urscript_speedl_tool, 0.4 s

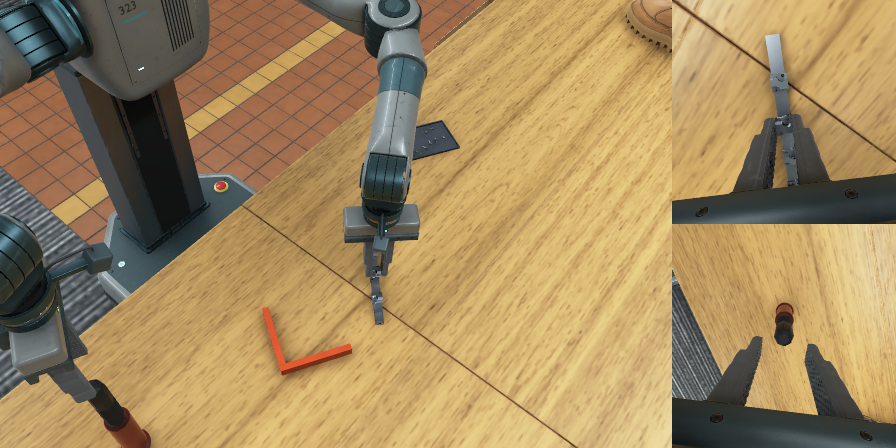R -324 734 328, -1 100 1, 39 1 -92, 52. L 82 982 651, 0 100 0, -100 0 -6, 19. Base. Camera 1020, 0 79 61, 100 0 0

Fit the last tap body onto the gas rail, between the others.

speedl(in_tool([0.001, 0.000, -0.001, 0.00, 0.00, 0.00]), a=5) # right
rq_move(152) # right
speedl(in_tool([-0.002, 0.000, 0.003, 0.00, 0.00, 0.00]), a=5) # left
rq_move(255) # left
set_base([0.000, 0.000, 0.000])
